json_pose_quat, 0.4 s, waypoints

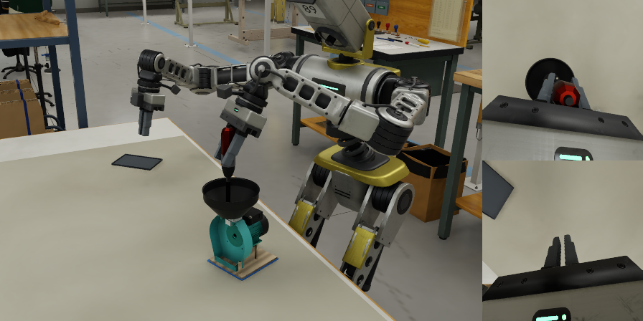R 463 -400 192, 21 0 -98, 0 100 0, 9. L 554 73 276, 47 -13 -87, -27 -96 0, 30. Base. Camera 1278 920 724, -62 -68 -38, -74 67 1
{"right": {"position": [0.463, -0.400, 0.192], "rotation": [0.103, 0.002, 0.995, 0.002], "gripper": 0.009}, "left": {"position": [0.554, 0.073, 0.276], "rotation": [0.032, 0.959, -0.130, 0.249], "gripper": 0.030}, "base": [0.000, 0.000, 0.000]}

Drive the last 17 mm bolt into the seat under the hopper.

{"right": {"position": [0.463, -0.400, 0.191]}, "left": {"position": [0.554, 0.073, 0.275], "rotation": [0.031, 0.959, -0.130, 0.248], "gripper": 0.000}}
